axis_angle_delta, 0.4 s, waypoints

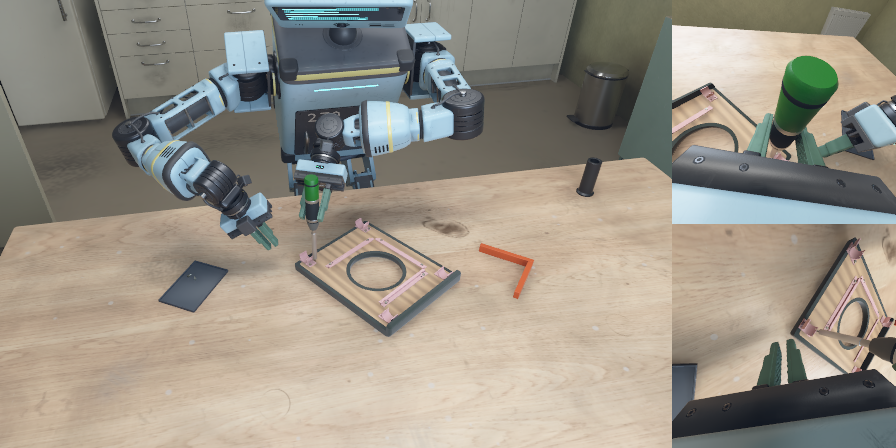R 483 -245 82, 0 49 -87, 7 87 49, 9. L 519 -148 174, 75 -35 -56, -43 -90 0, 31. Base. Camera 1480 -264 876, -79 14 -60, 18 98 -1

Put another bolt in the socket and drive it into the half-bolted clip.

right position: -0.2 -4.4 -0.6; rotation: -0.18 -0.43 0.88 35.1; gripper: 1.0
left position: 0.0 0.0 -0.4; rotation: -0.82 -0.28 0.51 0.1; gripper: 0.0
base: 0.0 0.0 0.0
